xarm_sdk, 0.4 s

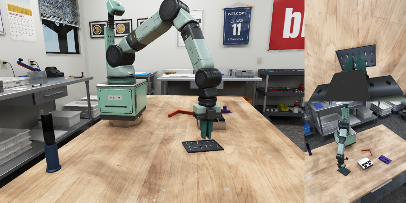R 437 -294 66, 0 0 -100, -94 -35 0, 12. Camera 391 -1065 372, -21 95 -22, 98 21 -2
arm.set_servo_cartesian([436.7, -293.7, 66.4, -179.9, 0.2, -69.8])
arm.set_gripper_position(107)

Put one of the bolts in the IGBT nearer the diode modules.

arm.set_servo_cartesian([436.8, -295.8, 62.9, -180.0, 0.0, -70.7])
